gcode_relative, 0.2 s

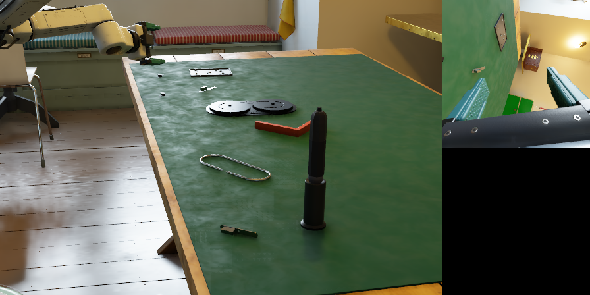R 816 303 165, 96 18 -24, 16 36 92, 94. Base. Camera -572 -1234 578, 69 63 -34, 68 -74 0

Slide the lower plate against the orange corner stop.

G91 G1 X5.0 Y-20.2 Z-10.3 A4.4 B-1.2 C-5.0 S94.0
